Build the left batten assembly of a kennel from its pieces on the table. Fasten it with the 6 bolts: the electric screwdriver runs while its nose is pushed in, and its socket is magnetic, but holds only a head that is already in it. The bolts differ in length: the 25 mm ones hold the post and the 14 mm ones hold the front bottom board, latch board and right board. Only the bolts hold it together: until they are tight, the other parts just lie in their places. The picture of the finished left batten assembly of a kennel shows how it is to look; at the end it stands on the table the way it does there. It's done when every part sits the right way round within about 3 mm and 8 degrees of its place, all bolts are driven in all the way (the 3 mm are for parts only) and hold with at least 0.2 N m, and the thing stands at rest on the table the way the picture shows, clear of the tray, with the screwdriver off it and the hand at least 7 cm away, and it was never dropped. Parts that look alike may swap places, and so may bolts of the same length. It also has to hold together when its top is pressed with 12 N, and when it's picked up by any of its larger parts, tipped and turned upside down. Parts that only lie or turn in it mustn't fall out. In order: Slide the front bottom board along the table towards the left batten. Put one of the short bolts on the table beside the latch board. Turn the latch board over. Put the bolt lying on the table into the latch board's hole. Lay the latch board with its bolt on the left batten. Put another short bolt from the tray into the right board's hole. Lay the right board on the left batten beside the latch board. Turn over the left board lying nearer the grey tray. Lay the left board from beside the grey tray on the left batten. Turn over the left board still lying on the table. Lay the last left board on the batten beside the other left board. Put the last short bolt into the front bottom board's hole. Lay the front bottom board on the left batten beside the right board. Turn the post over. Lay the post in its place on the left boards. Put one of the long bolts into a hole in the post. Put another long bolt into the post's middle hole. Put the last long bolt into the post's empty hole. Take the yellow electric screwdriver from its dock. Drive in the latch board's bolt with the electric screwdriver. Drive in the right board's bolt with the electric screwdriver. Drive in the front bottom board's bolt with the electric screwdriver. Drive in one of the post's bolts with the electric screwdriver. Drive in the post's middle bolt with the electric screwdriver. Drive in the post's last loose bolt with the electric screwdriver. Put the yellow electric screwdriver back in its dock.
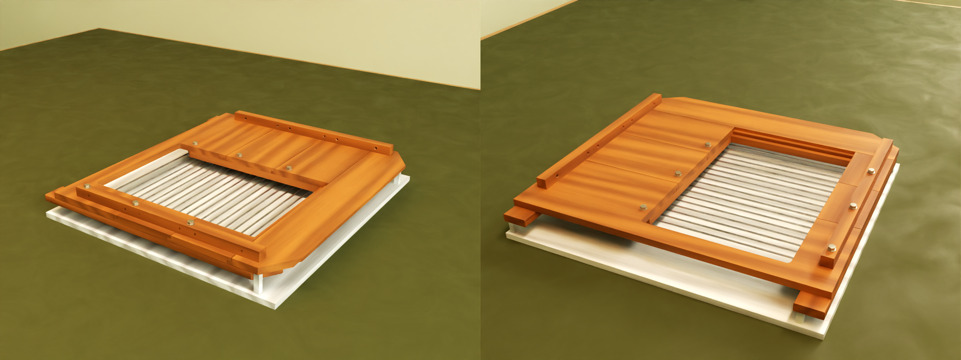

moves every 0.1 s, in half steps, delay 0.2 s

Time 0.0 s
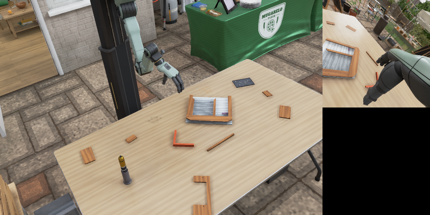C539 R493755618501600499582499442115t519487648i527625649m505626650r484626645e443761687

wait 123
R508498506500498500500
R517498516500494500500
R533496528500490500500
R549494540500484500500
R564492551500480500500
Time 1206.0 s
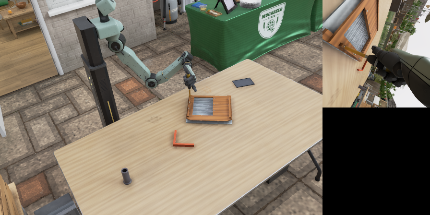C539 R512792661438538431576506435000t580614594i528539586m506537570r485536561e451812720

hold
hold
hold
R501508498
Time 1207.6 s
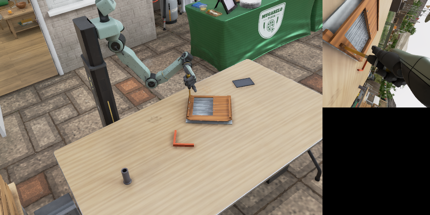C539 R512793661438538431576506435000t580614594i528539586m506537570r485536561e451812720

hold
hold
hold
R499508498
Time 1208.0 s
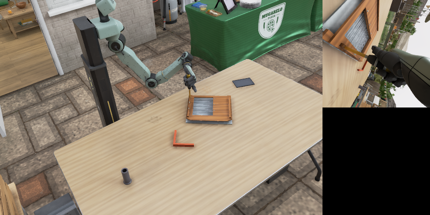C539 R512793661438538431576507435000t580614594i528539586m506537570r485536561e451812720

hold
R500508500
hold
hold
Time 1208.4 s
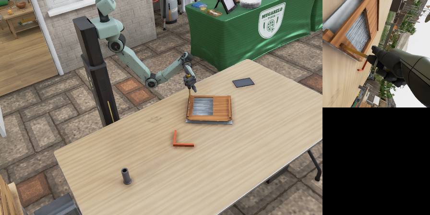C539 R512793661438538431576507435000t580614594i528539586m506537570r485536561e451812720

hold
R499510498
hold
hold
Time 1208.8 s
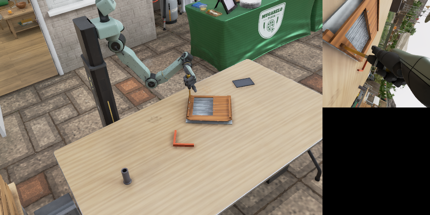C539 R512793661439538431576507436000t580614595i528539586m506537571r485536562e451812720

hold
hold
hold
hold
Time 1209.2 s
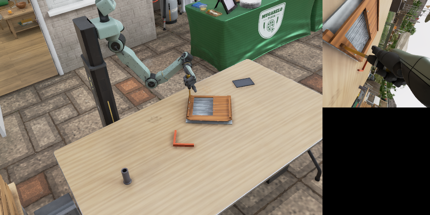C539 R512793661438538431576506436000t580614595i528539586m506537570r485536561e451812720

hold
hold
hold
hold
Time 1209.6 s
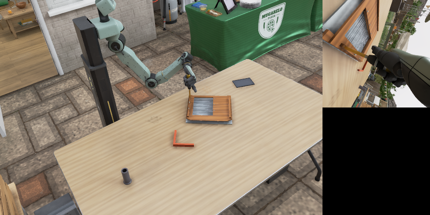C539 R512793661438539431576506436000t580614595i528539586m506537570r485536561e451812720

hold
hold
hold
R504506499
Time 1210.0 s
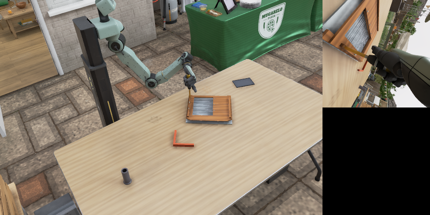C539 R512793661438539431576506436000t580614595i528539586m506537570r485536561e451812720

R506502500
R506496500
R507490502
R505482503
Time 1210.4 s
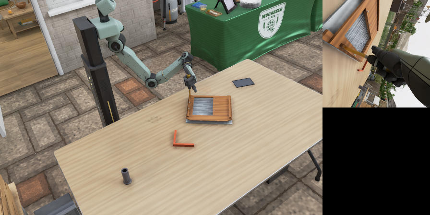C539 R512793661438538431576507435000t580614595i528539586m506537570r485536561e452812720

R502472501
R501476502
R498490501
hold
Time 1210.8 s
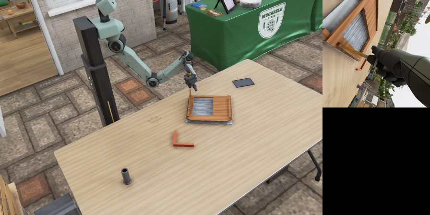C539 R513789661438536431576508436000t580614595i528539586m507537570r485536561e454811720

hold
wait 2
R501498502
hold
hold
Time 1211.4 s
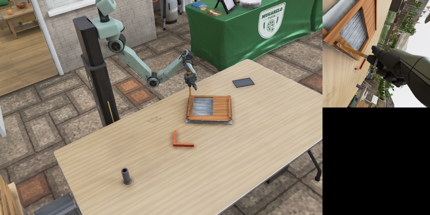C539 R513788661437536431576507435000t580614595i528539586m507537570r485536561e454810720

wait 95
R499498498
R498494492
R496488485
R492484465
R489482445500500500500
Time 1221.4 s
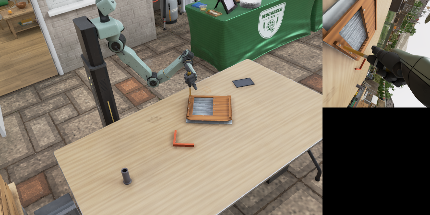C539 R513788661437536431576507435000t580614595i528539586m507537570r485536561e454810720

R487490439
R488500443
R492506463
R496506485
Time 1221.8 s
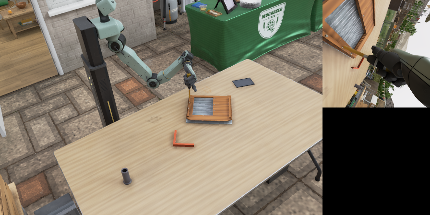C539 R511785650437535431576508435000t580614595i528539586m507537570r485536561e455810715

R499502496
R500500500
hold
hold
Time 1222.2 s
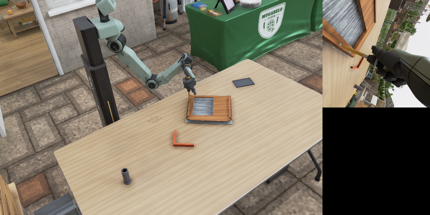C539 R510786645437535431576508435000t580614595i528539586m507537570r485536561e453810713

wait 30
R500500500
R500504500
R499508502
R499508502
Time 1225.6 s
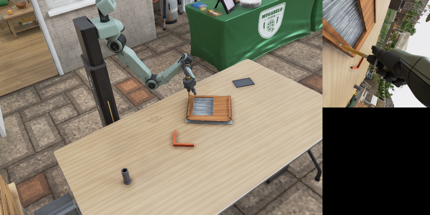C539 R510786645437535431576507435000t580614595i528539586m507537570r485536561e453810713

R501508502
R501504502502500499500
hold
hold
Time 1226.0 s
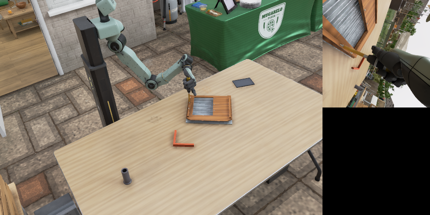C539 R510788645437535431576508435000t580614595i528539586m507537570r485536561e452811713

hold
hold
hold
hold
hold
hold
hold
R500500500
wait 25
R498502501
R498506501
R500506500
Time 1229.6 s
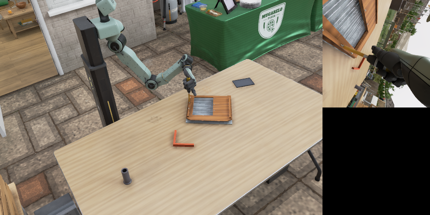C539 R510789645437536431576508435000t580614595i528539586m507537570r485536561e452811713

R500504500
R500506500
R498508499
hold
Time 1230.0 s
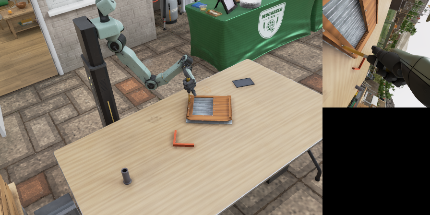C539 R510790645437536431576507435000t580614595i528539586m507537570r485536561e452811713

R499506498
R499508498
R498508499
hold
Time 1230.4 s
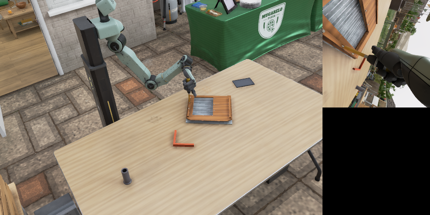C539 R510790645438537431576507435000t580614595i528539586m507537570r485536561e451811713

R498506499
hold
R500506500
R500508500
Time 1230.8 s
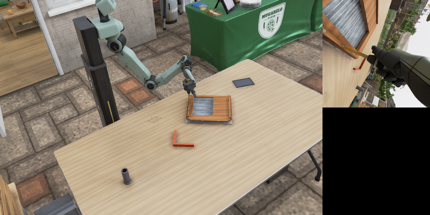C539 R510791645438537431576507435000t580614595i528539586m507537570r485536561e451812713

hold
hold
hold
R500508500
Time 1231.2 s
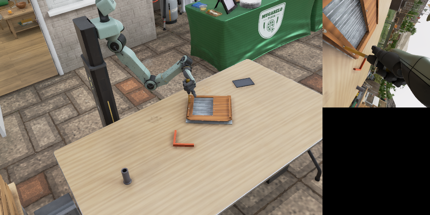C539 R510791645438537431576507435000t580614595i528539586m507537570r485536561e451812713

hold
hold
hold
hold
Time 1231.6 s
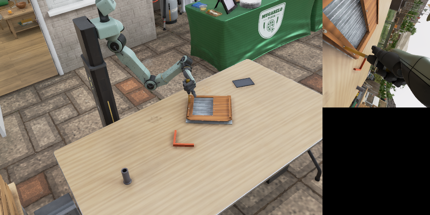C539 R510792645438538431576507435000t580614595i528539586m507537570r485536561e451812713

R500508500
hold
hold
hold
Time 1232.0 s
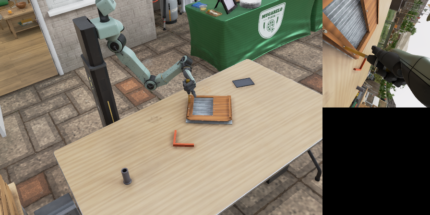C539 R510792645438538431576507435000t580614595i528539586m507537570r485536561e451812713

R499508498
hold
R500508500
R500508500
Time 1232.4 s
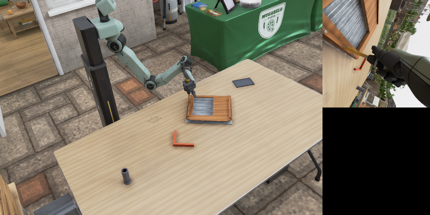C539 R510792645438538431576507435000t580614595i528539586m506537570r485536561e451812713

hold
R500510500
hold
hold
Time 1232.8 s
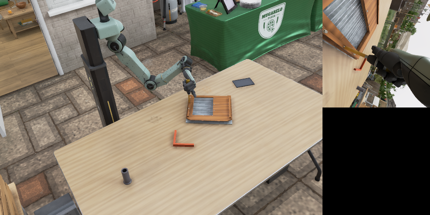C539 R510792645438538431576507435000t580614595i528539586m506537570r485536561e450812713

R500508500
hold
R500508500
hold
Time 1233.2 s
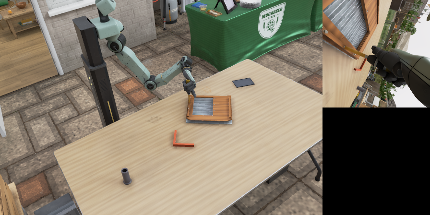C539 R510792645438538431576507435000t580614595i528539586m506537570r485536561e450812713

hold
R500510500
hold
R500508500
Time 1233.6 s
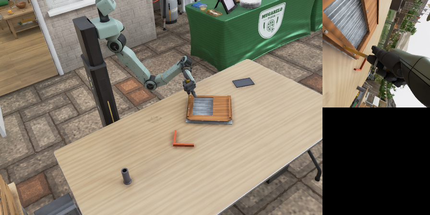C539 R510792645438538431576507435000t580614595i528539586m506537570r485536561e450812713

hold
hold
R500508500
hold
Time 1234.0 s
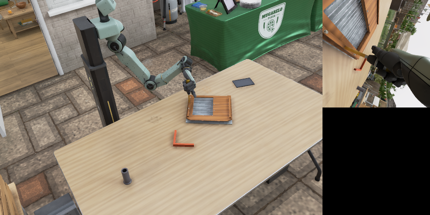C539 R510792645438538431576507435000t580614595i528539586m506537570r485536561e450812713

R500510500
hold
hold
hold
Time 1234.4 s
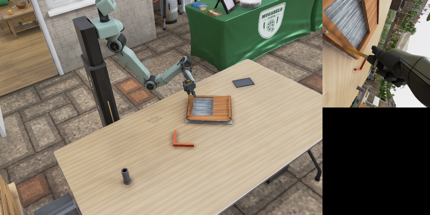C539 R510793645438538431576507435000t580614595i528539586m506537570r485536561e450812713

R500508500
hold
hold
hold
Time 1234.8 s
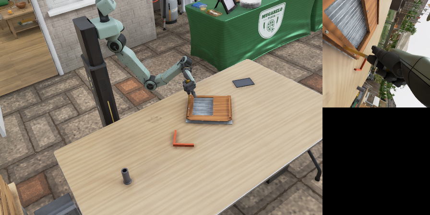C539 R510793645438538431576507435000t580614595i528539586m506537570r485536561e450812713

R500508500
hold
hold
R500510500
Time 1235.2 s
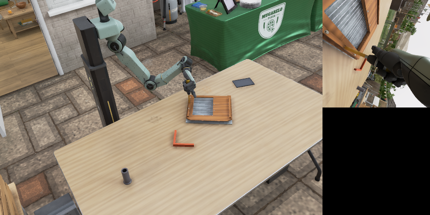C539 R510793645438538431576507435000t580614595i528539586m506537570r485536561e450812713

hold
R500508500
hold
hold
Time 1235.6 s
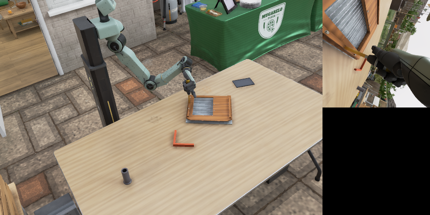C539 R510793645438538431576507435000t580614595i528539586m506537570r485536561e450812713

hold
R499508498
hold
R500508500
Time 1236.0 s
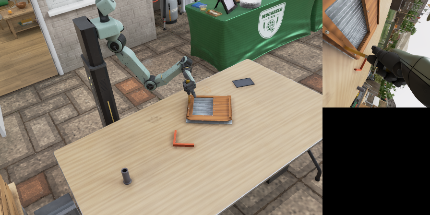C539 R510793645438538431576507435000t580614595i528539586m506537570r485536561e450812713

hold
hold
hold
hold
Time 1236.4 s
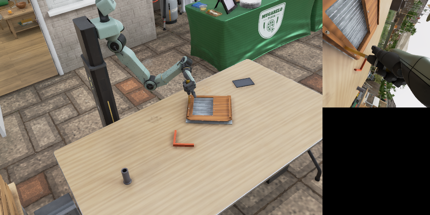C539 R510793645438538431576507436000t580614595i528539587m506537571r485536562e450812713

hold
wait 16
R502504499
R506500500
R507496502
